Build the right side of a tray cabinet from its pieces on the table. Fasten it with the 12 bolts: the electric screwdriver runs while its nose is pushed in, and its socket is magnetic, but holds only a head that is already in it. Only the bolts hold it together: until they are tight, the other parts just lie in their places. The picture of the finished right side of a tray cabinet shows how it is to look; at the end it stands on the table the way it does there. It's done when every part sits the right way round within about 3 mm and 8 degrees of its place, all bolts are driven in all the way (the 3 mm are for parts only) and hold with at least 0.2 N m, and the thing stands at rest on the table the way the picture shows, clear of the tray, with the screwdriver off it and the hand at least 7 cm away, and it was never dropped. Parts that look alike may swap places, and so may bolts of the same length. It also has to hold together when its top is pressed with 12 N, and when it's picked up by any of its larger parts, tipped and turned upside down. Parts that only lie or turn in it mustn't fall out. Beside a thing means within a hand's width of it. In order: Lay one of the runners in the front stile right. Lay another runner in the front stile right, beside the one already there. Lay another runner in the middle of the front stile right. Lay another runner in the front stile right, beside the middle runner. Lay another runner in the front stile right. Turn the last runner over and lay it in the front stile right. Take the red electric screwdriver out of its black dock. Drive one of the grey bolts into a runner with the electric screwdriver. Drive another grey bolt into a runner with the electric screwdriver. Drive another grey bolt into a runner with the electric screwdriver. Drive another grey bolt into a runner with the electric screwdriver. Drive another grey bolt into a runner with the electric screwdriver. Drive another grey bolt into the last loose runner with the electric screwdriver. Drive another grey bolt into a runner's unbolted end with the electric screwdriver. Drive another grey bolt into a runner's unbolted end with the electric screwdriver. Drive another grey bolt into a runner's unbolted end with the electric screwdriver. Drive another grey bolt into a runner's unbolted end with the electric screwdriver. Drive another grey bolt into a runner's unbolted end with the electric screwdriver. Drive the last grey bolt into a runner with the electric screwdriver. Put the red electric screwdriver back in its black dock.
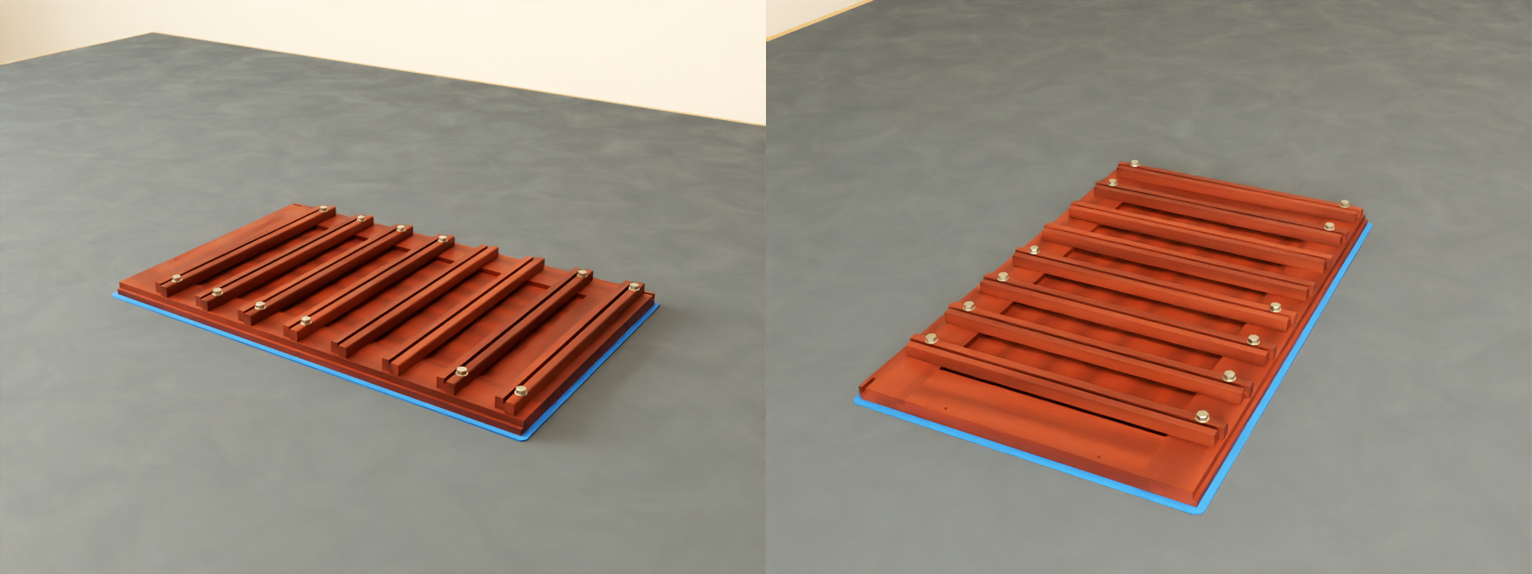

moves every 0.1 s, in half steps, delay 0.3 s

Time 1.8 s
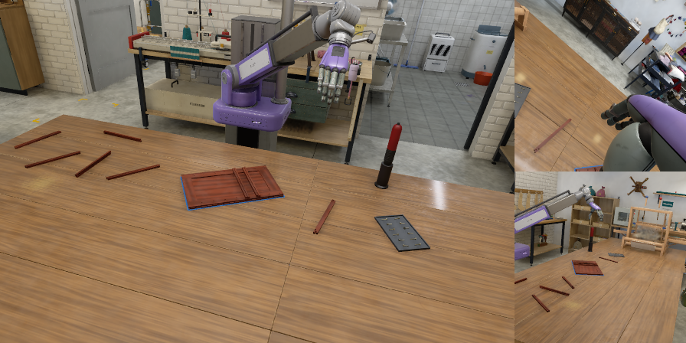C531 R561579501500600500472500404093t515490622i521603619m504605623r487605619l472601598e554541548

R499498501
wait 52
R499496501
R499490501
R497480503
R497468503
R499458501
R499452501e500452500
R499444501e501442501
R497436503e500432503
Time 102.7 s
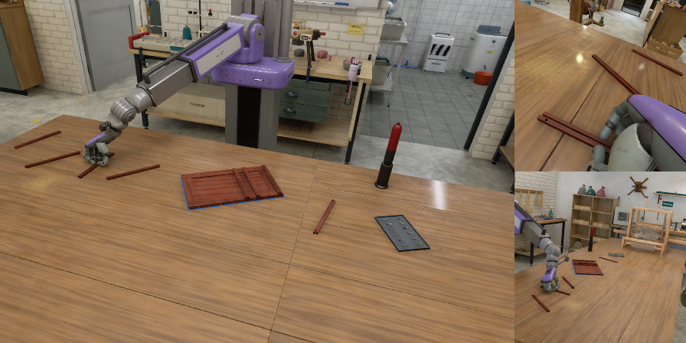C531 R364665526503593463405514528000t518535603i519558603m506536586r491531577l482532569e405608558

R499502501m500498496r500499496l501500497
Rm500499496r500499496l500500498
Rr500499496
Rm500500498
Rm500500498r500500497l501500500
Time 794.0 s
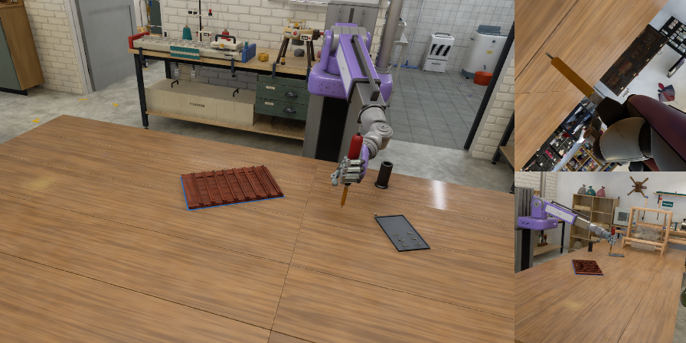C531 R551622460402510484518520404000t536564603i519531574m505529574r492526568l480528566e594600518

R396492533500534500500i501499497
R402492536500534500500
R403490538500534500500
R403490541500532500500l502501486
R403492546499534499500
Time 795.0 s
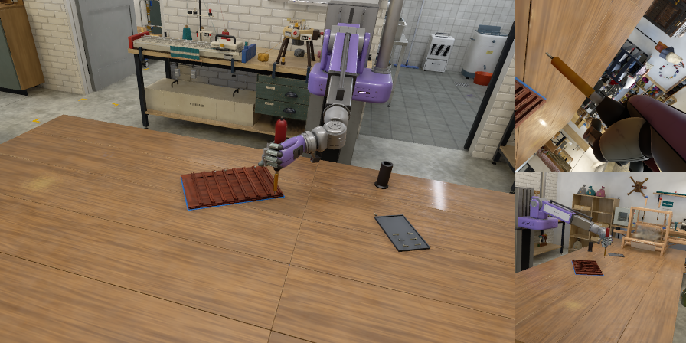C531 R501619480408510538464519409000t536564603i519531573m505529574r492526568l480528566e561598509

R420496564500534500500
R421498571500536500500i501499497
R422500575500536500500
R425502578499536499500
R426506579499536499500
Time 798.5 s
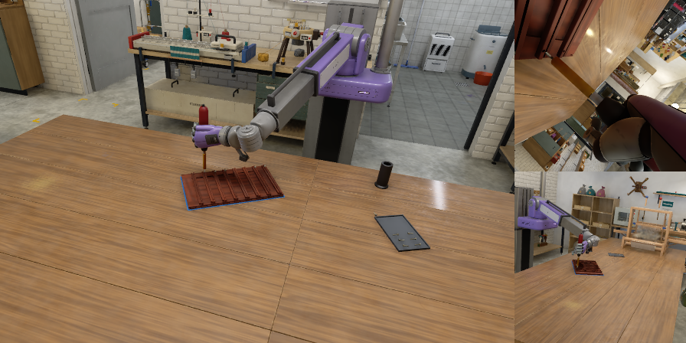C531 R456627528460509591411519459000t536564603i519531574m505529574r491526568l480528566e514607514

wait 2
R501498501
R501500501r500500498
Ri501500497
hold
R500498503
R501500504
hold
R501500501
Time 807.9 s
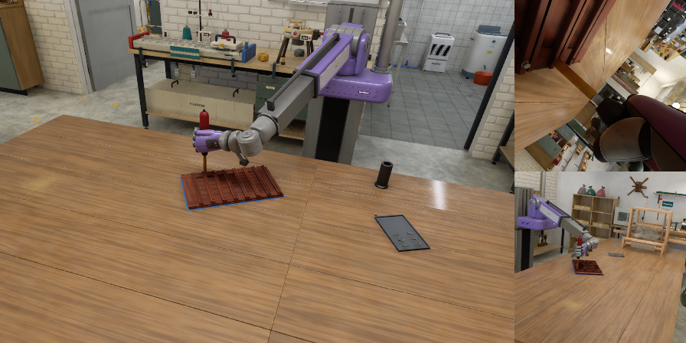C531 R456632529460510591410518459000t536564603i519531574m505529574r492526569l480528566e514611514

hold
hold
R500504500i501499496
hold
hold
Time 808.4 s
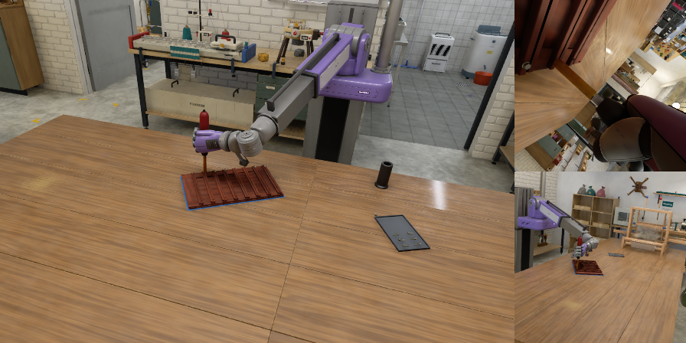C531 R456633529460510591411518459000t536564603i520532574m505529574r492526568l480528566e514611514

R500504503
Ri500499496
hold
R500506500
Rl502501486
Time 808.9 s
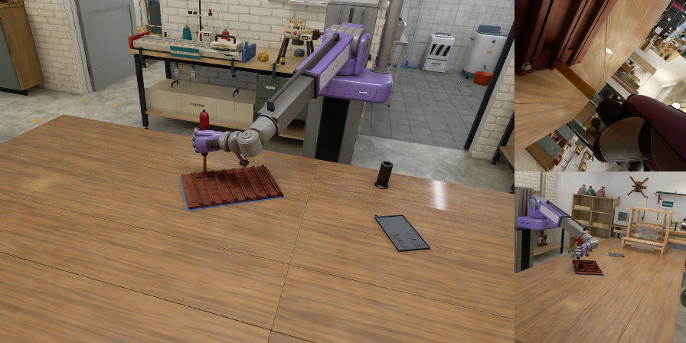C531 R456633529460510591411518459000t536564603i520532574m505529574r492526568l480528566e514611514

R501504501
hold
R500504503
hold
Rl502501485
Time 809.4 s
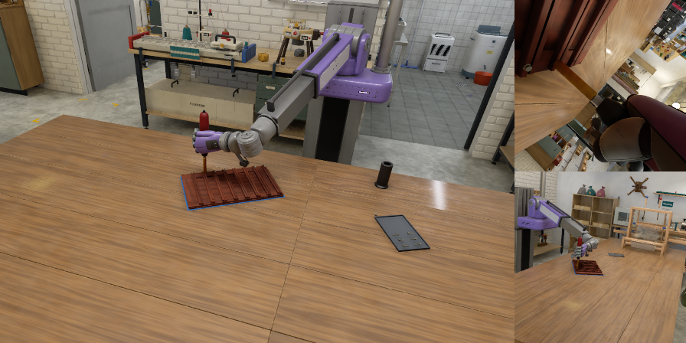C531 R456633528460510591411518459000t536564603i519532573m505529574r492526569l479528566e514612514

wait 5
Ri501498497
hold
hold
R500502500l502501484
R499496499
R496496499501500496500
R491498503500500492500i501499496l503501484
R487500504499498487500
R484502504497498483500
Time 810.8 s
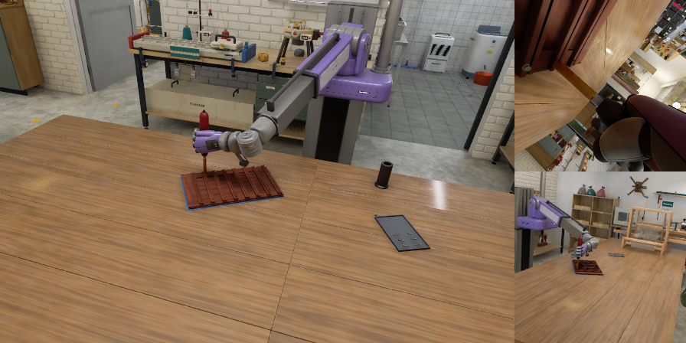C531 R456633528460510591410518459000t536564603i519531574m505529574r492526568l479528566e513611514

R484504504496500482500
R486506505496500482500i501500496
R486508505495500483500
R487508507495500483500r500500497
R487508507496500482500
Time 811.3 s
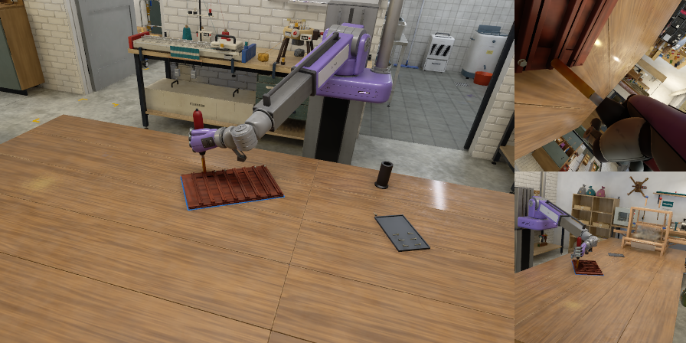C531 R453634529462518591414528458000t536564603i519531574m505529574r492526568l480528566e508606515

R486508505496500482500
R484510504496500482500
R487510504495500480500
R489510503496500482500
R491508503497498486500r500501498
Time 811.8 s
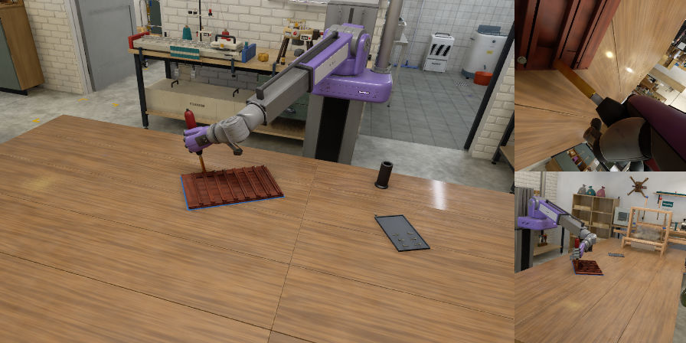C531 R449636530465527590419539457000t536564603i519532573m505529574r492526568l480528566e502602517

R494502500499498490500
R497496500l503501485
R499490499
R497486497r500500498
R499486496
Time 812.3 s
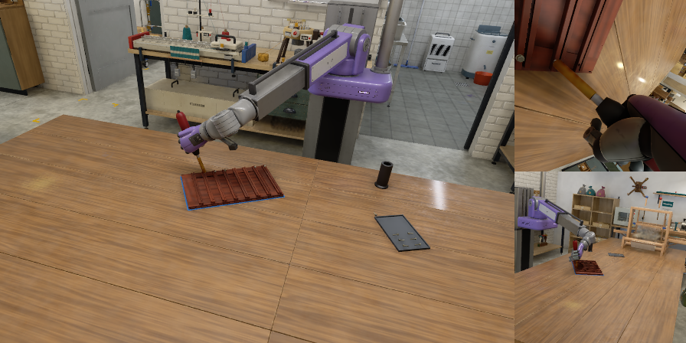C531 R447638531469534589424547455000t536564603i519532574m505529574r492526568l480528566e497599518

hold
hold
R500496503
Ri501499496
hold
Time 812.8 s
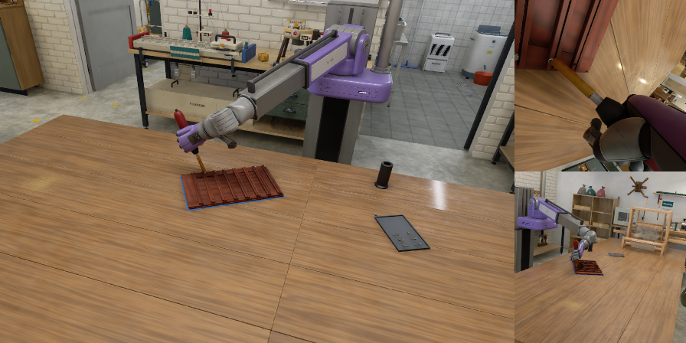C531 R446636530469533589424548455000t536564603i519532573m505529574r492526568l480528566e497598517

hold
hold
Rr500499498
Rl502501485
R501496501499500501500
hold
hold
Ri501498497r500500498
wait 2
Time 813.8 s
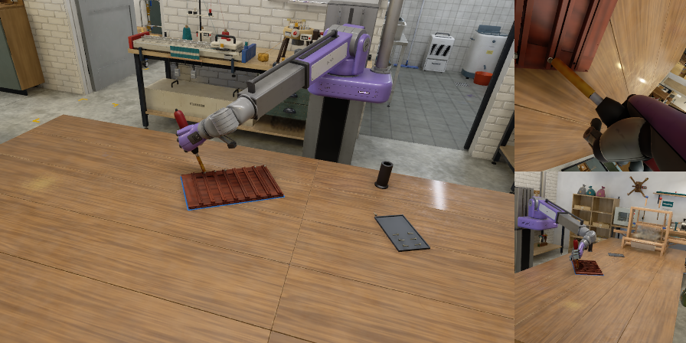C531 R446636530468533589424547456000t536564603i519531574m505529574r492526568l480528566e497598517

Ri501499496
hold
hold
hold
Rr500501498
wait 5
Ri501500496
Rr499500498
hold
hold
hold
hold
Rr500500498
hold
hold
R501496499
R507494487499494501500
R517492472499488501500
R532488447499478504500r501499498
R544486427500470506500l503501486
R554482415498464507500
R560482412498462507500i500499496r500500498
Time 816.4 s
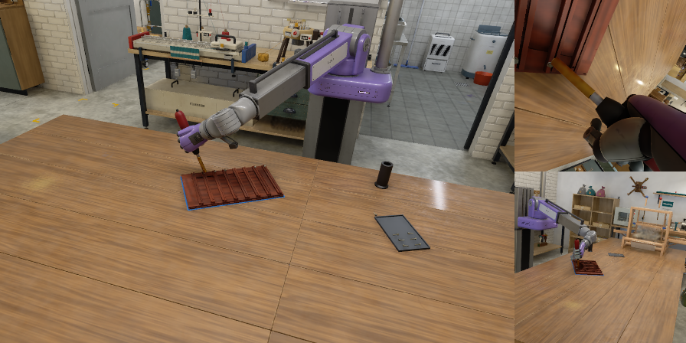C531 R447636527465533588425547453000t536564603i519532573m505529574r491526568l480528566e499598516

R564480413497462506500
R568482415497464506500
R571482418496464507500
R576482421496464507500l502501486
R578482425496464507500r499500498
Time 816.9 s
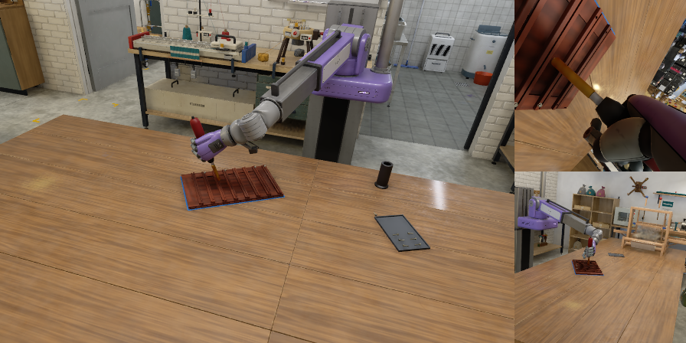C531 R459632506440530574440543433000t536564603i519532573m505529574r492526568l480528566e517596508

R579484426497466506500i501499497
R579486429496466504500t498502499
R582486432496466504500
R586486434496466504500r500501498
R590488435496466504500t498503498
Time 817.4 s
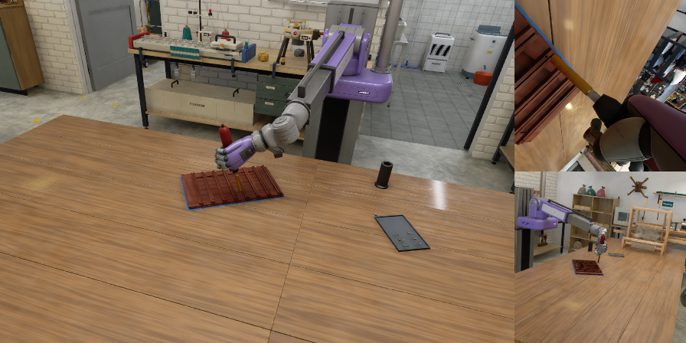C531 R479628483417526550462539416000t536564603i519532573m505529574r492526568l480528566e541595503

R594490437494468503500
R597490440493468504500t498502499
R599490444493468504500t499501500
R599492447494468503500
R597494451496468501500
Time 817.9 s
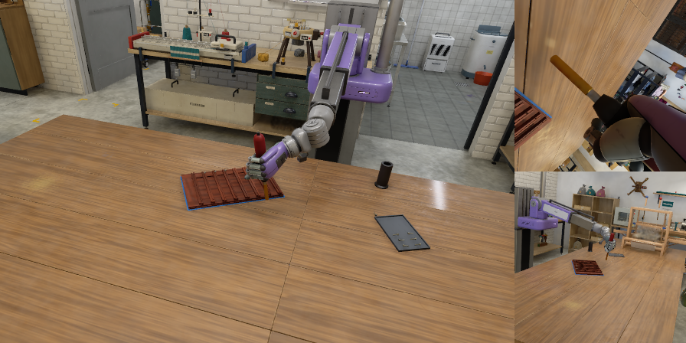C531 R501625465406523524485534407000t535565602i519532573m505529574r492526568l480528566e559595502

R597496454496470501500i502498497
R597494459494470503500
R600494462493470501500
R598496469493468501500
R598498475494468500500i501499496r499500498
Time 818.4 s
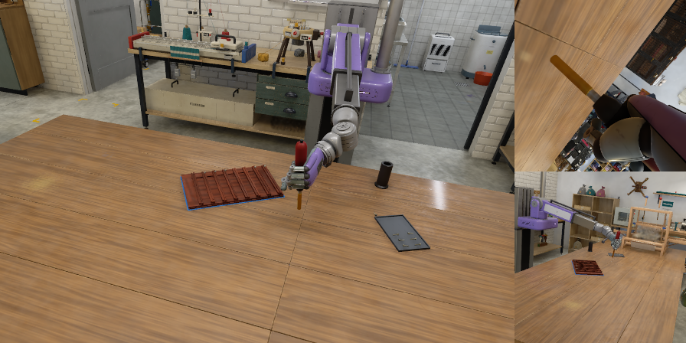C531 R525624451402520497509531405000t536564603i519531574m505529574r492526568l480528566e576596502

R604500478494468500500
R606502478494470500500
R605504482493472501500
R605506485494470500500
R609508489494470500500i500499496
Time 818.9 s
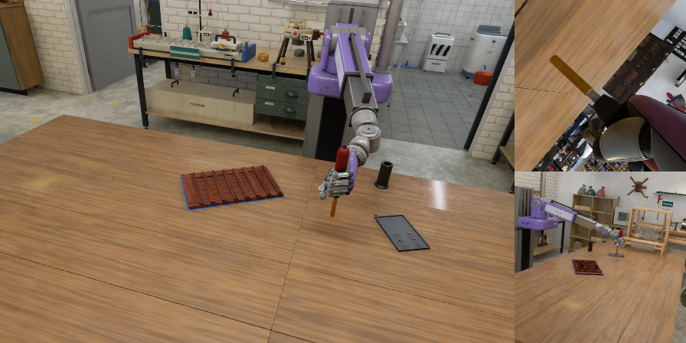C531 R548624443405517473531527409000t536564603i520531574m505529574r491526568l480528566e588598505

R612506492494472500500r500500498
R610506496494472500500
R608504499496470499500
R603502500496470499500i501500496l501501487
R602500502493472498500
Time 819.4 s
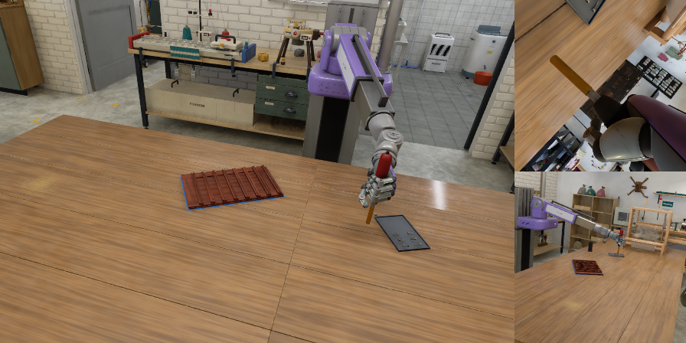C531 R578626437415513448553523419000t536564603i519531573m505529574r491526568l480528566e605602509

R598502503493474498500r500499499
R586508506496478499500
R558518508499484499500
R531524506499490499500l502501486
R508520506r500500498
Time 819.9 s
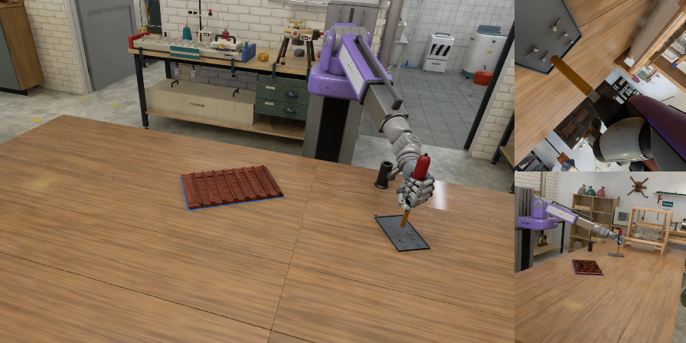C531 R603627436428510431569520431000t536564603i519532573m505529574r492526568l480528566e615605513

R499514504
Ri501499497
R497500503503500497500
hold
hold
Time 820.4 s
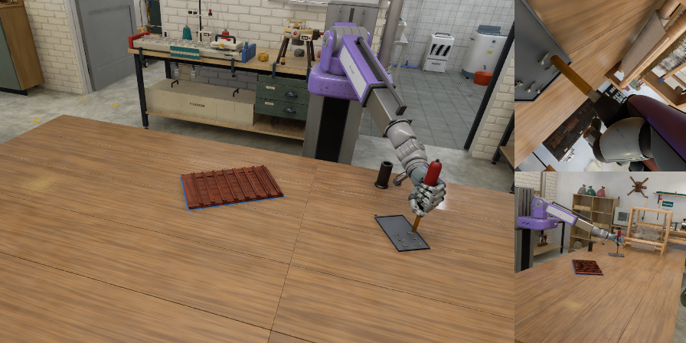C531 R611632437434509425575519436000t536564603i519532573m505529574r492526568l480528566e619610515

Rr500501498
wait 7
Ri501498497
Rr499500499
hold
hold
hold
hold
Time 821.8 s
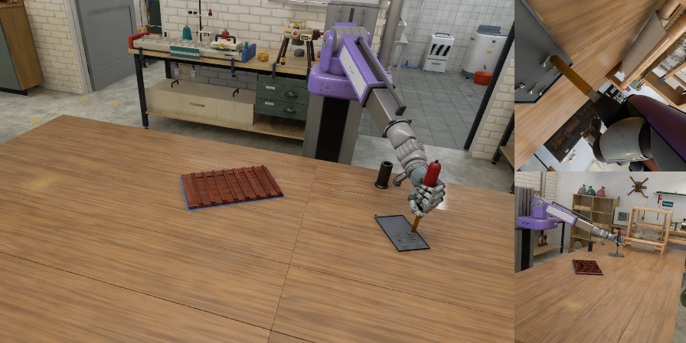C531 R611633437434510426575519436000t536564603i519531573m505529574r491526568l480528566e619610515

hold
Ri500499496
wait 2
Rr500499498
hold
R499496504501504499500i501500496
R497494506501510499500
R496492510500520500500
R493494513500530500500
R493496515501538499500r500500499
R493496518501542499500i501499497
R493496518501542499500
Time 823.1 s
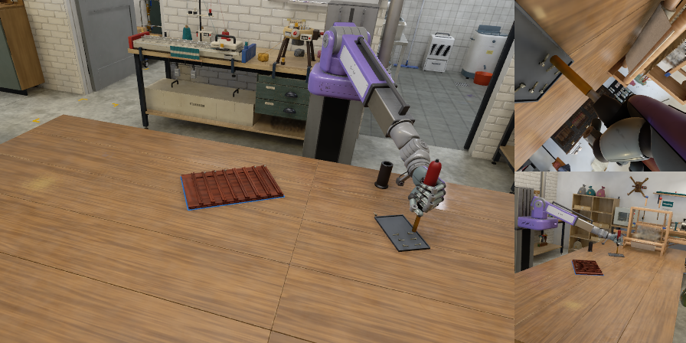C531 R610632438428510432569518430000t536564603i519532573m505529574r492526568l480528566e621609515

R493496518501542499500
R494496517500542500500
R494494517501542501500r500501498
R493494515501542499500
R491494517501542499500
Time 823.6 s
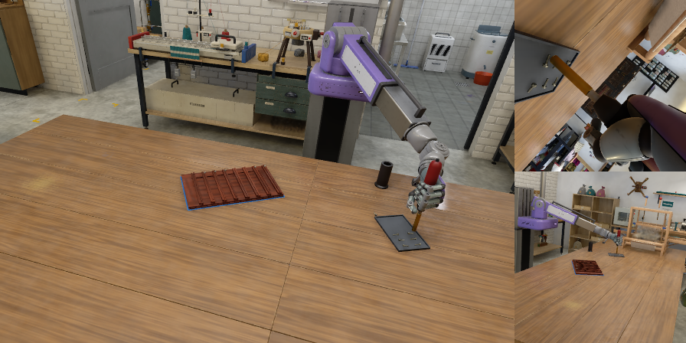C531 R608632443409511460541519411000t536564603i519532573m505529574r492526568l480528566e633609511

R491496517500542500500
R490496515500542500500
R491494514500542500500
R491494514500542500500r500500499
R491496514499540499500
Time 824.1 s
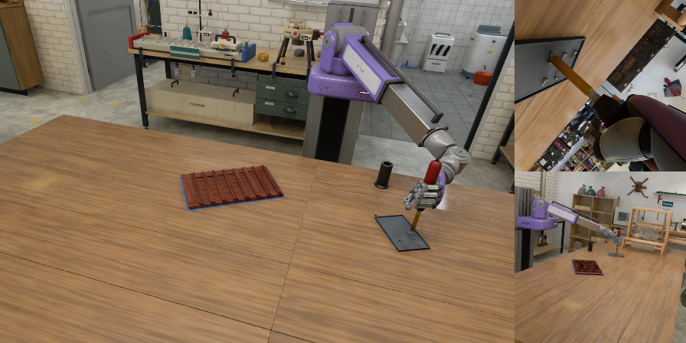C531 R606632448401510493508519402000t536564603i519532573m505529574r492526568l480528566e643610502

R491500511499532499500
R494502508500522500500
R496506504
R499506501
hold
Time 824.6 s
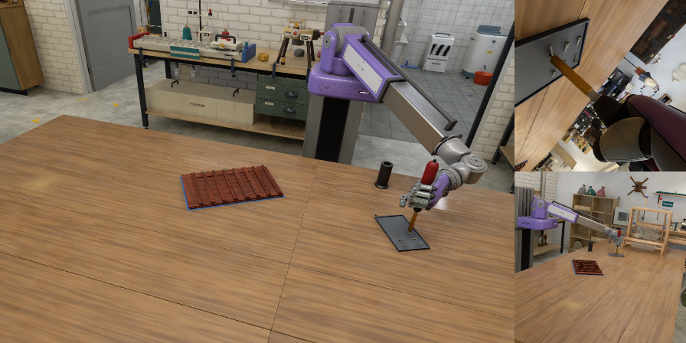C531 R604632452403510524479519404000t536564603i519532573m505529574r492526568l480528566e649611490

R499502499500494497500
R497502494499488499500i502499497r500499498
R497502491500482500500
R499498490500478500500
R499496490500478500500
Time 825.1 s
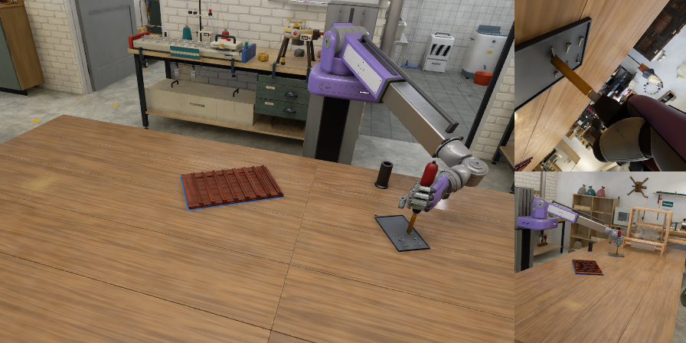C531 R604633452403511523479519404000t536564603i519532574m505529574r492526568l480528566e649612489

R499496490500478500500
R499498490500478500500i501499497r499500499
R499498490500476500500
R500498492499478499500
R499498493499478499500i500499496
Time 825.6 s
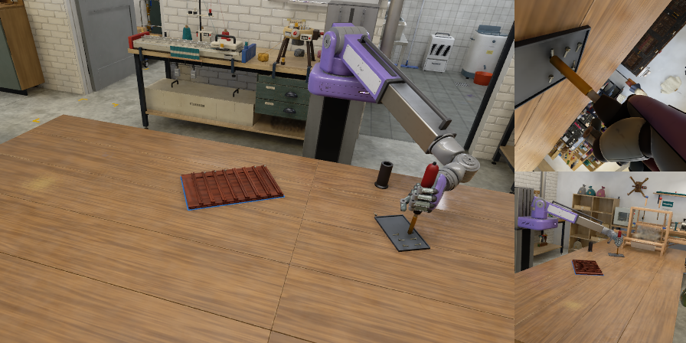C531 R604634448401510505497519402000t536564603i520531574m505529574r492526568l480528566e645611495

R500498492499478499500
R500498492500478500500
R503498492500478500500
R503498492500478500500
R503498492499478499500r500501499
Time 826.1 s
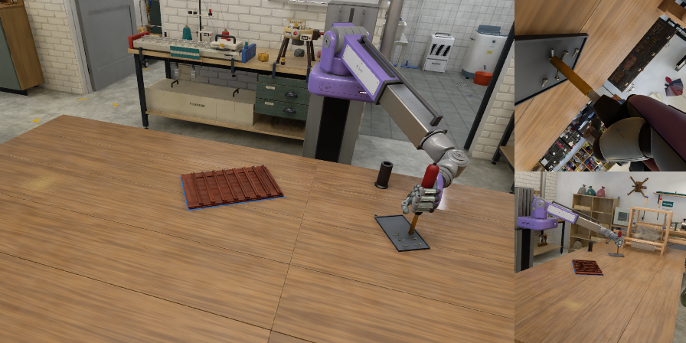C531 R604634445401511487515519403000t536564603i519531574m505529574r491526568l480528566e641611500

R503498492499478499500
R503498492500478500500
R502496493500478500500
R502496493500478500500
R503496492499478499500r501500498
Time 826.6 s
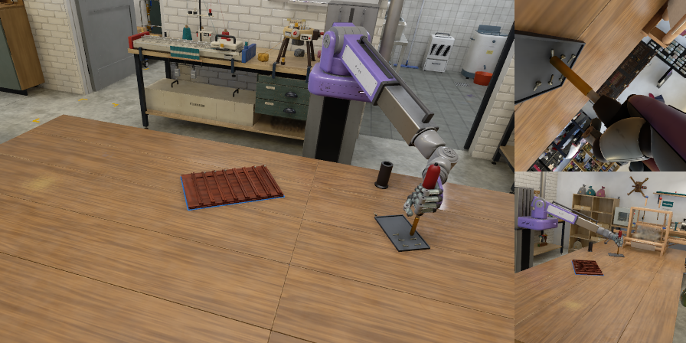C531 R605634442405511471531519407000t536564603i519531574m505529574r491526569l480528566e637611504

R504496493499480499500
R504498496499482499500
R501498499500488500500
R499496501
R500492503
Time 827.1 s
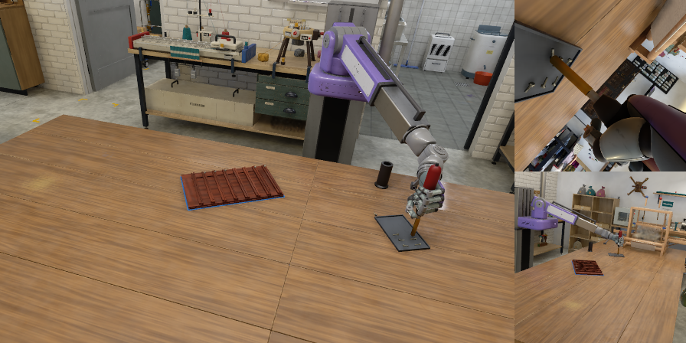C531 R607634439412511453548519414000t536564603i519531573m505529574r492526568l480528566e631611508

R504486501r499500498
R511484500
R516486502
R514490503
hold
